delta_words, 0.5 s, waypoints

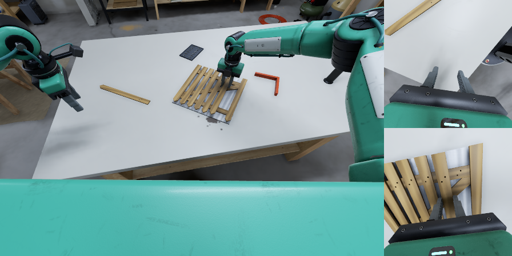R 177 548 598, 1 100 -1, 90 -1 -43, 26. L -387 389 339, 0 100 0, 49 0 -87, 50. Base. Camera 591, 0 86 52, 100 0 0

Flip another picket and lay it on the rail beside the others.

R right 1 down 12 away 4 close 2
